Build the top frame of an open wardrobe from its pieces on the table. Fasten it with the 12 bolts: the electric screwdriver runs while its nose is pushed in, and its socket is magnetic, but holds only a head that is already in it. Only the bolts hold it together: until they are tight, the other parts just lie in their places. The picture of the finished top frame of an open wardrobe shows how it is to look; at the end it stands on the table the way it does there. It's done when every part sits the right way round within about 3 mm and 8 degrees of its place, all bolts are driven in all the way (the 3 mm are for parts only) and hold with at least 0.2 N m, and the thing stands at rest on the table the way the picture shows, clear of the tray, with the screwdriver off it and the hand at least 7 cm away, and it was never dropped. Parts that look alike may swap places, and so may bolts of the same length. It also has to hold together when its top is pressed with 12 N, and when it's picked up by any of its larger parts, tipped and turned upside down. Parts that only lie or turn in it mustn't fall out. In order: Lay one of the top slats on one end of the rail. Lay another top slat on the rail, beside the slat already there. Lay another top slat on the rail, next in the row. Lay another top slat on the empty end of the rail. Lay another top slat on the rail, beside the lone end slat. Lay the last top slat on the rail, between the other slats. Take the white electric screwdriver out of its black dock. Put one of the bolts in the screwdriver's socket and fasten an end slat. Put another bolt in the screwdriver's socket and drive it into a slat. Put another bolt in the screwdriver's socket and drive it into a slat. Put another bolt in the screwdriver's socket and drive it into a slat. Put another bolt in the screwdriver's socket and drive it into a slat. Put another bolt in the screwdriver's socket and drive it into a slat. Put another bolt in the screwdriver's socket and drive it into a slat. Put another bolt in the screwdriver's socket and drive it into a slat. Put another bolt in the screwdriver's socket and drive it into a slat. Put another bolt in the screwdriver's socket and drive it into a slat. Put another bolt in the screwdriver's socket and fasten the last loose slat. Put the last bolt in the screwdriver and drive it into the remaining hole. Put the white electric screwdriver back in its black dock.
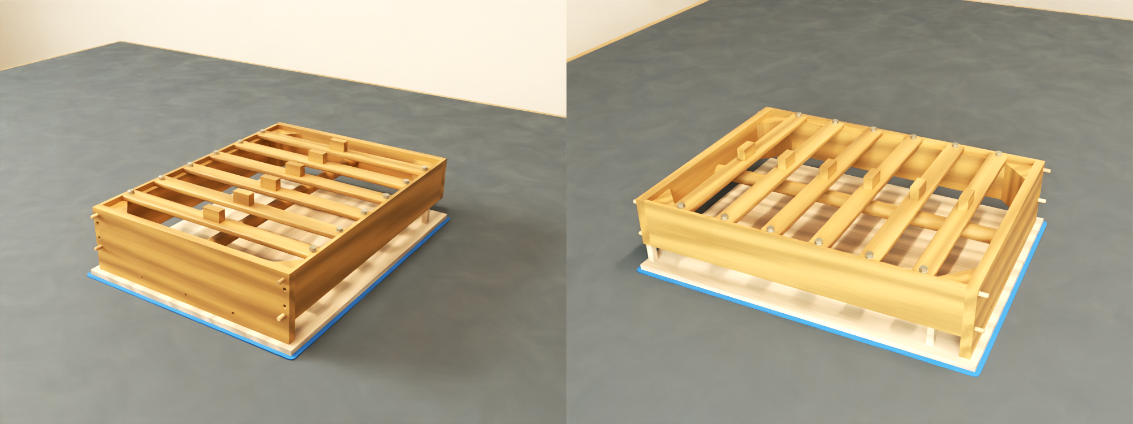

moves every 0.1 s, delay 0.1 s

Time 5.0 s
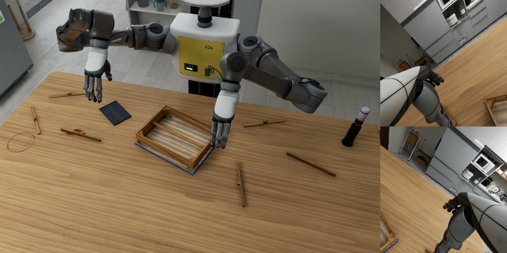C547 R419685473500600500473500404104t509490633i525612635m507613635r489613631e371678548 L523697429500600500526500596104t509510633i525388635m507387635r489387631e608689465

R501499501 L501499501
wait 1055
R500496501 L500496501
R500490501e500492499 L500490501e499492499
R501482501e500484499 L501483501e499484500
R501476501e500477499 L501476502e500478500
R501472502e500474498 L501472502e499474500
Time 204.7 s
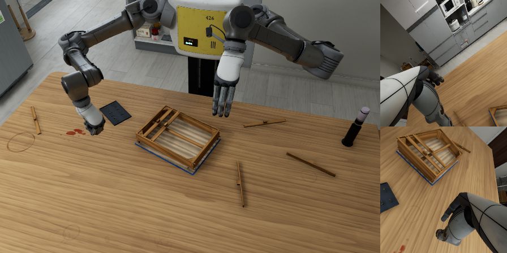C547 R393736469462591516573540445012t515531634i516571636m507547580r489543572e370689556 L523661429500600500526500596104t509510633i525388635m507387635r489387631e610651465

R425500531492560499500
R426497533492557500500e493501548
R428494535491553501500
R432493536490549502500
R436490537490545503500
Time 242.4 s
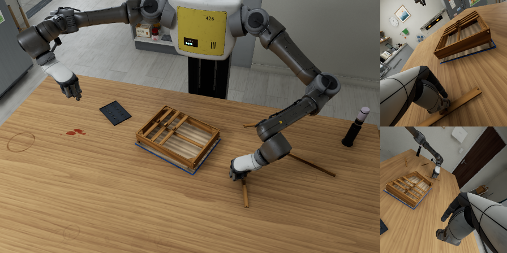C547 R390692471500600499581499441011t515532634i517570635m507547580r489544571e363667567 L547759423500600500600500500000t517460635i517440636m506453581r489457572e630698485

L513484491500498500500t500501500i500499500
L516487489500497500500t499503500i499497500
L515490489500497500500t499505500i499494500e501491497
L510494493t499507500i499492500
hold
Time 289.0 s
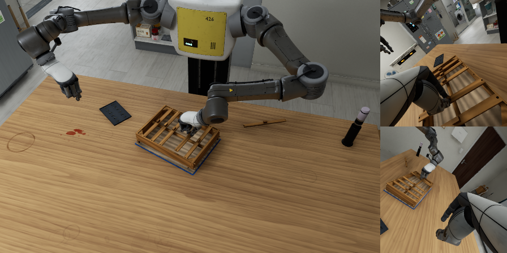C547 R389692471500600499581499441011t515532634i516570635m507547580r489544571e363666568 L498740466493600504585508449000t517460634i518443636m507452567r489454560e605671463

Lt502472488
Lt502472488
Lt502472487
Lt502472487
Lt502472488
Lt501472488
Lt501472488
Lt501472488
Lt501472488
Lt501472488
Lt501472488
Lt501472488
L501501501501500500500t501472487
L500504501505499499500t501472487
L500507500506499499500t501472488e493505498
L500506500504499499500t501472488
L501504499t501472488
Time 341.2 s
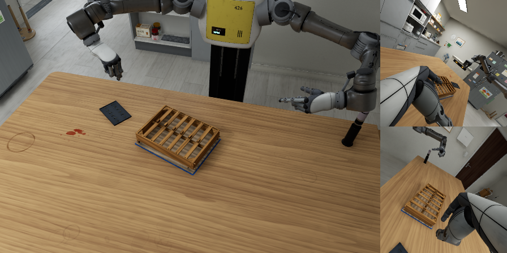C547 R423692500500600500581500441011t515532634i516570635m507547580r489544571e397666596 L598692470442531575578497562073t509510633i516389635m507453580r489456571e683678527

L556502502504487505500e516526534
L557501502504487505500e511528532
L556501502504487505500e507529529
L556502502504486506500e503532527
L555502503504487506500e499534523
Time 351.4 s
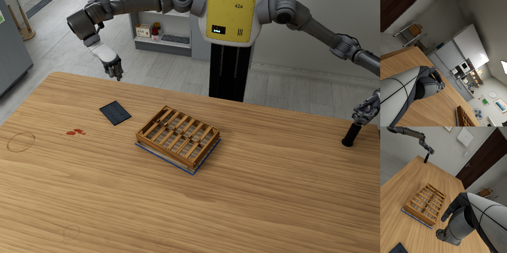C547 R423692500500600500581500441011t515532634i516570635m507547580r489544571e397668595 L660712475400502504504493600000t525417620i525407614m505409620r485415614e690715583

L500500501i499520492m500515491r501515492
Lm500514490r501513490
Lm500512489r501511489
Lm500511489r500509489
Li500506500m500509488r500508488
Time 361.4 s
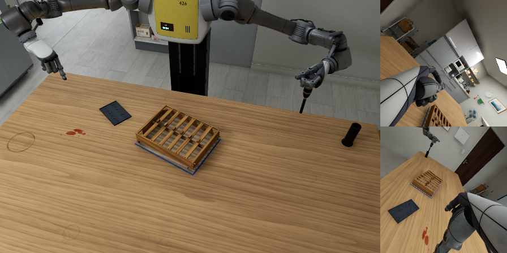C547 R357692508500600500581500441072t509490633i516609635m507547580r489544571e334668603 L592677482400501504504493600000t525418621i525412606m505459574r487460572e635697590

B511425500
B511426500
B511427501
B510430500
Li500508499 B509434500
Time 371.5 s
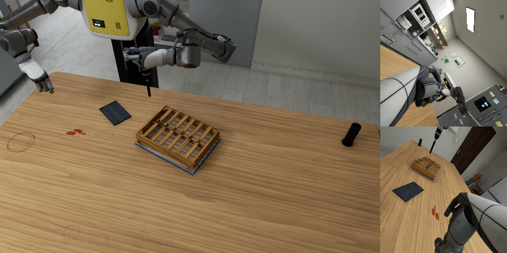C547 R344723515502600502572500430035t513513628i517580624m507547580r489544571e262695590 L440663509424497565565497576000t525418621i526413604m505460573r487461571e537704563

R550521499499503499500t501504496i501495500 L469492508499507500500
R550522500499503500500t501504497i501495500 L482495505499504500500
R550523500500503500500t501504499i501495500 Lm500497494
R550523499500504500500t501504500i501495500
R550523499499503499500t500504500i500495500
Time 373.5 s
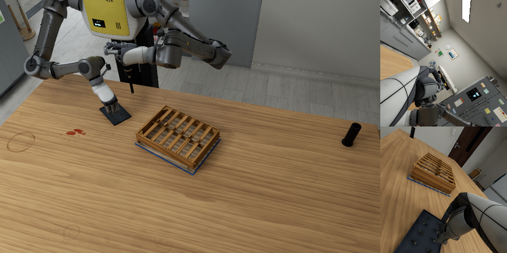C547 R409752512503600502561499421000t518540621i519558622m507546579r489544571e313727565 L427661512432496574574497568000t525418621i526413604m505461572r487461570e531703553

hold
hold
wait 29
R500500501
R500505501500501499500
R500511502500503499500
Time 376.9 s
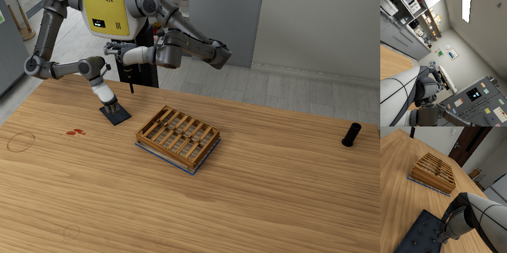C547 R409752512504600502561499421000t518541622i520560624m507547580r489544571e313727565 L427661512432496574574497568000t525418621i526413604m505461572r487461570e531703553

R500516502500503500500
R501518503500503500500
R501515503500503500500
R500512502
R500508501
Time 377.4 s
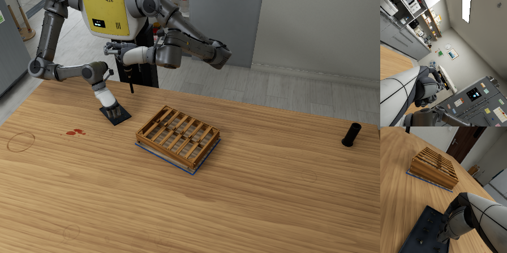C547 R410760513504600502557500418000t518541622i520560624m507547580r489544571e315731569 L427661512432496574574497568000t525418621i526413604m505461572r487461570e531703553

R499508501
R499505501
R499502501
hold
hold
hold
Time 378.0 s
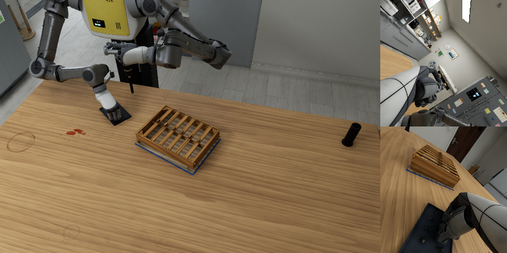C547 R410763513504600502557499418000t518541622i520560624m507547580r489544571e315733570 L427661512432496574574497568000t525418621i526413604m505461572r487461570e531703553

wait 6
R500500501
R500501501t500502500i500498500
R500502501t501504500i500496500
R499502501t501504500i500496500
R499502502t500501500i499500500
Rt500504499i500497499m500500498r500500498
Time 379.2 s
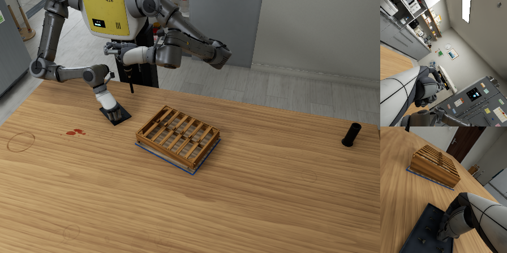C547 R410764513504600502557499418000t519544622i520557623m507547580r489544571e316733570 L427661512432496574574497568000t525418621i526413604m505461572r487461570e531703553

Rt500506498i501494498m500500496r500500497 L499498501
Rr500500497
R499502501t500505498m500500497r500500497
Rt500505498m500500497r500500497
Rm500500497r500500497e505508506
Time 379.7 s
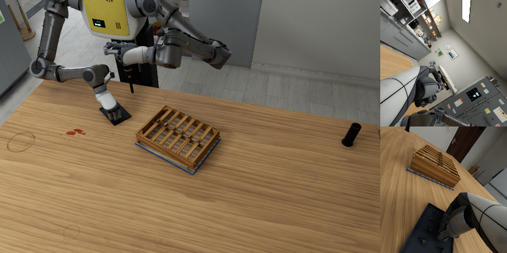C547 R410764513504600502557499418000t519545622i520556623m507548576r489544567e315733570 L427661512432496574574497568000t525418621i526413604m505461572r487461570e531703552

Ri501496498m500500497r500501497
Rm500500497r500501497
Rm500500497r500501497
Rt500505498m500500497r500501497
Rm500500497
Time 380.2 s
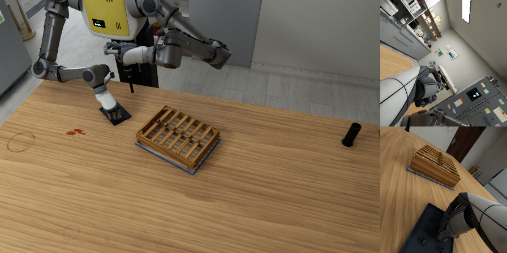C547 R410764513504600502557499418000t519545622i520556623m507548571r489545562e317735572 L427661512432496574574497568000t525418621i526413604m505461572r487461570e531703552

Rm500501497r500501498
Rr500501499
hold
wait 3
R499497502 L498495502
R499488501 L497487503
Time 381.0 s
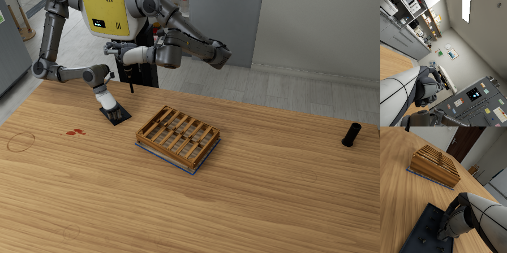C547 R410764513504600502557499418000t519545622i520556623m507549568r489546560e317735572 L427660512432496574574497568000t525418621i526413604m505461572r487461570e531703552

R499479501496498504500 L488484506499502500500
R500477501490494511500 L474488512499505500500
R501479501486492517500 L461494516499508500500e481498474
R501480500483490520500 L453497518500509500500
R500481500481490520500 L450499520500509499500
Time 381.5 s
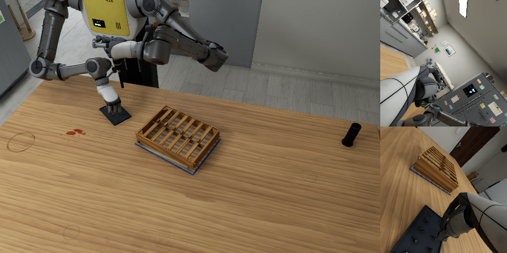C547 R410755512488598487564498423000t519545622i520556623m507549568r489546560e318730566 L416656517439496579579498561000t525418621i526413604m505461572r487461570e527701545

R500482501480490519500 L448500521499509499500
R500482501480490519500 L451500520499509499500
R500482501479489518500e504478482 L456501518499508500500
R499483500479489517500 L467505514500505500500
R498484500478490517500 L480510509
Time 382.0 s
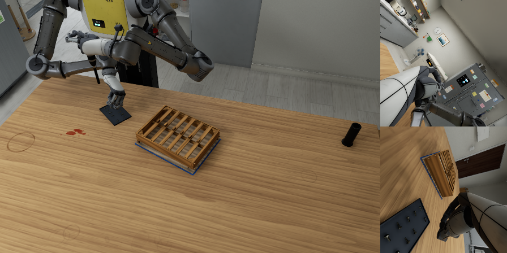C547 R409745511464578449578496438000t519545622i520556623m507549568r489546560e321720556 L393657526453496588588498547000t525418621i526413604m505461572r487461570e509702530

R498484500477490516500 L492510505499500499500
R499484501476490515500e498481489 L498505503
R497485500476490514500
R496485500476490513500
R496483499480492510500
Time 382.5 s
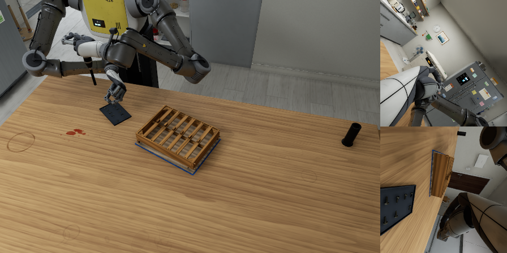C547 R408735509459539417589496454000t519545622i520556623m507549568r489546560e321710550 L390660527454496589589498546000t525418621i526413604m505461572r487461570e506704528

R497479499487495506500e496483492
R499477500494497503500
R499477501
R499483501
R499491501500501500500
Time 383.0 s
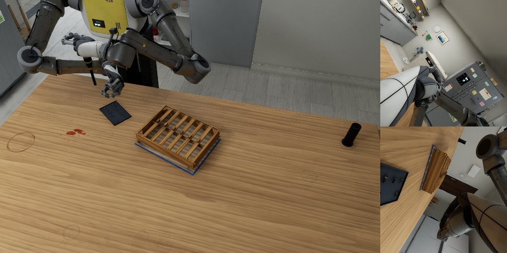C547 R407724508463521409592496462000t519545622i520556623m507549568r489546560e319703547 L390660527454496589589498546000t525418621i526413604m505461572r487461570e506704528

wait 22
Rt502505498
Rt502505498
Rt502505498
Rt502505498
Rt502505498
Rt502505498
Rt502505498
Rt502505498
Rt502505498
Rt502505498
Rt502505498
Rt502505498
Rt502505498
Rt502505498
Rt502505498
Rt502505498
Rt502505498
Rt502505498
Rt502505498
Rt502505498
Rt502505498
Rt502505498
Rt502505498
Rt502505498
Rt502505498
Rt502505498
Rt502505498
Rt502505498
Rt502505498
Rt502505498
Rt502505498
Rt502505498
Rt502505498
Rt502505498
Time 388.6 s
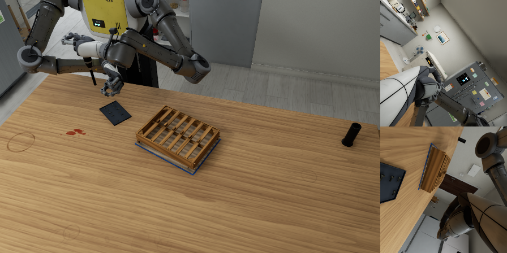C547 R407724508463521410592496461000t519545622i520556623m507549568r489546560e319702546 L389660527454496589589498546000t525418621i526413604m505461572r487461570e506704528

Rt502505498
Rt502505498
Rt502505498
Rt502505498
Rt502505498
Rt502505498
Rt502505498
Rt502505498
Rt502505498
Rt502505498
Rt502505498
Rt503505498
Rt503505498
Rt503505498
Rt503505498
Rt503505498
Rt503505498
Rt503505498
Rt503505498
Rt503505498
Rt503505498
Rt503505498
Rt503505498
Rt503505498
Rt503505498
Rt503505498
Rt503505498
Rt503505498
Rt503505498
Rt503505498
Rt503505498
Rt503505498
Rt503505498
Rt503505498
Rt503505498
Rt503505498
Rt503505498
Rt503505498
Rt503505498
Rt503505498
Rt503505498
Rt503505498
Rt503505498
Rt503505498
Rt503505498
Rt503505498
Rt503505498
Rt503505498 L500499501
R499499501500498500500t503505498 L505500500
R499499502500496500500t503505498 L512502498500501500500
Rt503505498 L518506496500502500500
Rt503505498 L520509496499503500500i499507499
Rt503505498 L517511496
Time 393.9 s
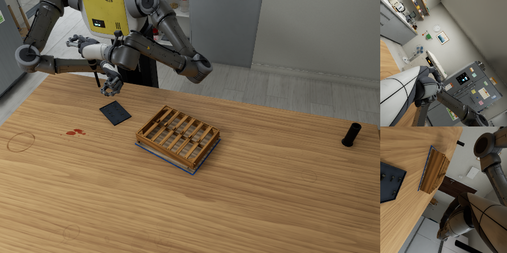C547 R407723508466521408593496464000t519545622i520556623m507549568r489546560e318701546 L395662526455496589589497545000t525418621i526413604m505461572r487461570e508705531

Rt503505498 L513510497499502500500r500499497e505504506
Rt503505498 L507506499m501497494
R499499501t503505498
Rt503505498 Lr500499496
Rt503505498
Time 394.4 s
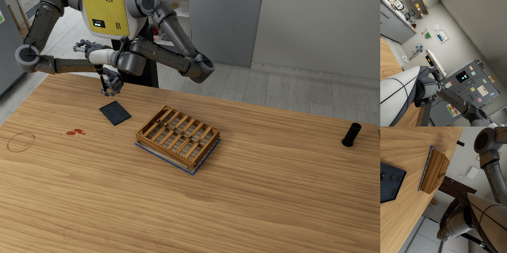C547 R407724508466521408593496464000t519545622i520556623m507549568r489546560e317701546 L400666524457496590590498543000t525418621i525413604m505461572r487462570e511708534

Rt503505498
Rt503505498
Rt503505498
Rt503505498
Rt503505498
Rt503505498
Rt503505498
Rt503505498
Rt503505498
Rt503505498
Rt503505498
Rt503505498
Rt503505498
Rt503505498
Rt503505498
Rt503505498
Rt503505498
Rt503505498
Rt503505498
Rt503505498
Rt503505498
Rt503505498
Rt503505498
Rt503505498
Rt503505498
Rt503505498
R500497501500499500500t503505498
R500494501501499501500t503505498e499492497
R500493501t503505498
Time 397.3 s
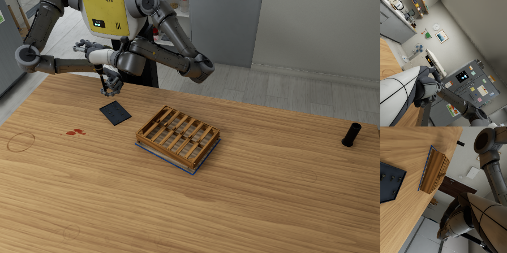C547 R407723508466521408594496465000t519545622i520556623m507549568r489546560e317701546 L400666524457496590590498543000t525418621i525413604m505461571r487462569e511708534

R500494501t503505498
Rt503505498
R499497501t503505498
R499497501t503505498
R500496501t503505498
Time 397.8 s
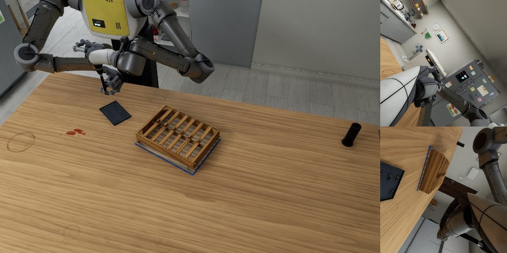C547 R408721508466522408594498465000t519545622i520556623m507549568r489546560e317699545 L400666524457496590590498543000t525418621i525413604m505461571r487462569e511708534

R500496501t503505498
Rt503504498
R499497501t502503499m500500501r500500501
Rt502503499m500499502r500499502
Rt502504499m500499503
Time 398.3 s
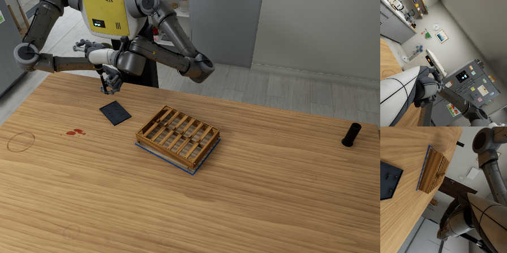C547 R408720508466522408594498465000t519545622i520556623m507549568r489546560e317698545 L400666524457497590590498543000t525418621i525413604m505461571r487462569e511707534

R500500502t502504499
R499501502t502504498r500500501
R499503502t502503498
R499504502t502503498
R499505502i500496499 Lm500497494
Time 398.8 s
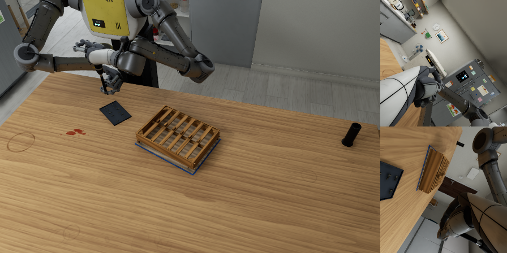C547 R408721508466522408594498465000t519545622i520556623m507548571r489546563e317699546 L400666524457496590590498543000t525418621i525413604m505461571r487462569e511708534

R499507501t500505498i500496498
R500509501t500505498m500500499r500500499
R500507501t500505499i501496498m500501498r500501498
Rt500505499 Lr500499496
Rt500505498
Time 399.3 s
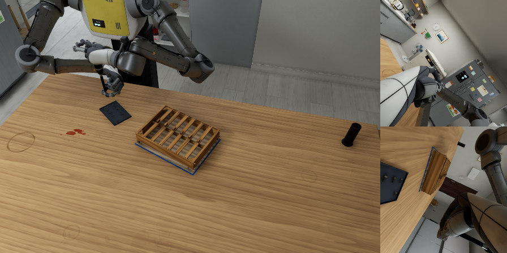C547 R408725508466522408594498465000t519546621i520555623m507548570r489546562e318701547 L400666524457496590590498543000t525418621i525413604m505462571r487462569e511708534

Rt500505498i500495498m500500499
Rt500505498
Rt500505498
Rt500505498i501495497r500500499
Rt500505498
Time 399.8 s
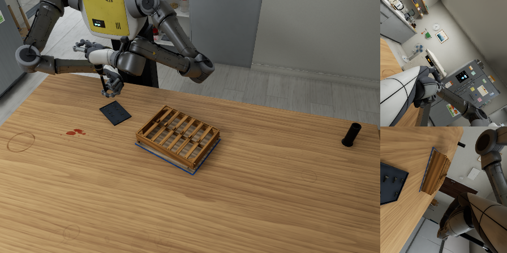C547 R408725508466522408594498465000t519546622i520555623m507549568r489547561e317701547 L400666524457496590590498543000t525418621i525413604m505462571r487463568e511708534

Rt500505498
Rt500505498
Rt500505498
Rt500505498
Rt500505498
Rt500505498
Rt500505498
Rt500505498
Rt500505498
Rt500505498
Rt500505498
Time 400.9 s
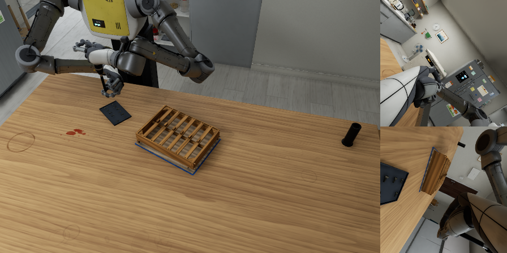C547 R408725508466522408594498465000t519547622i520555623m507549568r489546560e317701547 L400666524457496590590498543000t525418621i525413604m505462571r487463568e511708534

Rt500505498
Rt500505498
Rt500505498
Rt500505498
Rt500505498
Rt500505498
Rt500505498
Rt500505498
Rt500505498
Rt500505498
Rt500505498
Rt500505498
Rt500505498
Rt500505498
Rt500505498
Rt500505498
Rt500505498
Rt500505498
Rt500505498
Rt500505498
Rt500505498
Rt500505498
Rt500505498
Rt500505498
Rt500505498
Rt500505498
Rt500505498
Rt500505498
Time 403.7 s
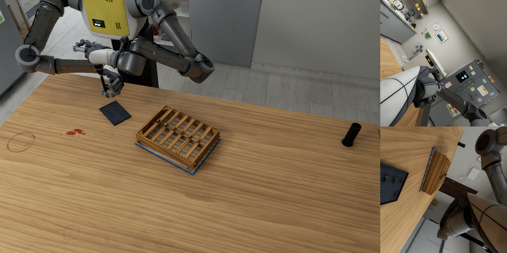C547 R408725508466522408594498465000t519547622i520555623m507549568r489546560e317701547 L400666524457496590590498543000t525418621i525413604m505462571r487463568e511708534

Rt500505498
Rt500505498
Rt500505498
Rt500505498
Rt500505498
Rt500505498
Rt500505498
Rt500505498
Rt500505498
Rt500505498
Rt500505498
Rt500505498
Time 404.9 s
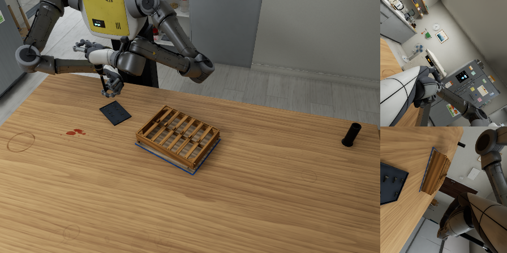C547 R408725508466522408594498465000t519547622i520555623m507549568r489546560e317701547 L400666524457496590590498543000t525418621i525413604m505462571r487463568e511708534

R499500502501500499500t500505498 L500497501
R499504502504500498500t500505498e497498500 L504493498
R499507502509500497500t500504499i501496499 L510490492499498499500
R499506501516500494500t500505499i501495498r500500501 L520495481499494500500
R498504501523500491500t500505498 L530503472499490500500
R498503502526500490500t500502499i500498498m500500502r500499503e483493502 L537509466500488500500
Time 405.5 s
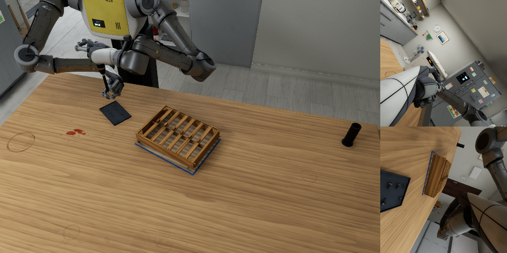C547 R408728508468535412594498465000t519546622i520555624m507549568r489547560e316701547 L404663520454496589589498546000t525418621i525413604m505462571r487463568e513706535

R498502503526500490500t499497499i499502499m499499508r500497507 L539510464500488500500
R498502502526500490500t499495500i499505500r500498506 L539511463500489500500m500497494
R497503501526500490500r500499506 L539511463499489500500
R497504501526500490500m500500502r500500505e483488503 L539511463499489500500
R497504501526500489500m500500502 L539510464500489500500r500499496
